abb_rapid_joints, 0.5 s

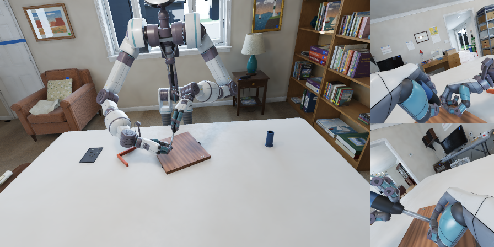R joints 36 32 -51 81 113 -44 -8, 586 21 70, -45 79 -42, 87 49 -3, 0, tips 25 50 133, 28 65 136, 9 56 79. L joints 8 29 -29 129 -1 -55 48, 543 59 182, 37 -32 -87, -92 2 -39, 21, tips 22 -36 153, 34 -79 154, 9 -76 154. Torso joints 563. Base. Camera 1546 199 760, -87 -7 -49, -4 100 -9
T_ROB_R: MoveAbsJ [35.8,32.3,-50.6,81.2,113.3,-44.2,-8.4], vmax, fine, tool0;
T_ROB_R: g_MoveTo 0.0;
T_ROB_R: Set_thumb [24.8,49.9,132.8];
T_ROB_R: Set_index [27.7,65.2,135.7];
T_ROB_R: Set_middle [8.8,55.7,78.7];
T_ROB_L: MoveAbsJ [8.1,29.2,-29.1,129.3,-0.9,-55.1,48.2], vmax, fine, tool0;
T_ROB_L: g_MoveTo 20.7;
T_ROB_L: Set_thumb [22.2,-36.2,152.7];
T_ROB_L: Set_index [34.1,-78.9,154.2];
T_ROB_L: Set_middle [9.0,-75.9,153.6];
Set_torso [563.5];
Set_base [0.0,0.0,0.0];

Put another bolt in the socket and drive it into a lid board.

T_ROB_R: MoveAbsJ [35.6,31.6,-50.2,79.7,113.8,-45.0,-9.8], vmax, fine, tool0;
T_ROB_R: Set_thumb [25.6,52.3,131.6];
T_ROB_R: Set_index [28.7,62.2,134.7];
T_ROB_R: Set_middle [8.8,54.7,82.8];
T_ROB_L: MoveAbsJ [8.1,29.1,-29.2,129.0,-1.0,-54.9,48.2], vmax, fine, tool0;
T_ROB_L: g_MoveTo 5.9;
T_ROB_L: Set_thumb [25.8,-67.3,140.8];
T_ROB_L: Set_index [30.5,-58.9,146.5];
T_ROB_L: Set_middle [8.7,-65.2,149.3];
Set_base [-0.1,0.0,0.0];
